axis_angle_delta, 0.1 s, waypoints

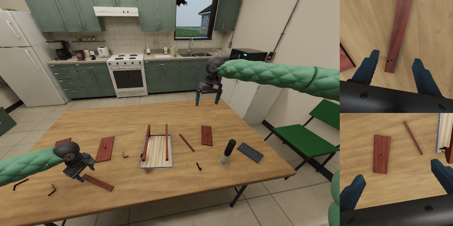R 702 -325 1135, 0 0 -100, 0 100 0, 110. L 536 381 847, 1 0 -100, -87 49 -1, 56. Base. Camera 147 -13 1503, 79 -13 -60, -16 -99 0

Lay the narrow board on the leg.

right position: 0.0 -0.1 0.0; rotation: 1.00 -0.03 0.08 0.1
left position: -0.1 0.0 -1.4; rotation: 0.03 0.18 0.98 0.2
base: 0.0 0.0 0.0
